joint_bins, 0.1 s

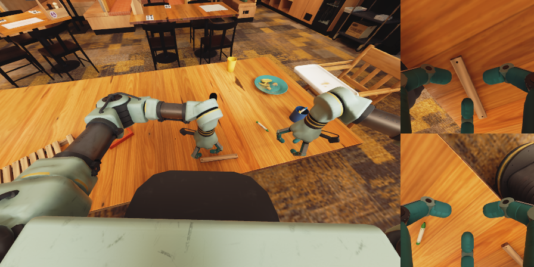R joints 74 71 -82 115 -130 103 73, 406 -381 92, 0 1 -100, -49 87 1, 46, tips 0 -31 133, 27 16 133, -26 16 132. L joints 74 12 -89 110 -143 115 78, 385 -14 66, 0 1 -100, 95 31 0, 46, tips 0 31 132, 27 -15 133, -27 -15 133. Torso joints 330. Base. Camera 99 -1 595, 59 1 -81, 2 -100 0

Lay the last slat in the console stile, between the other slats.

128 128 128 128 128 128 128 83 128 128 128 128 128 128 128 128 128 129 123 127 124 129 127 124 81 128 128 128 128 128 128 128 128 128 128 128 128 128
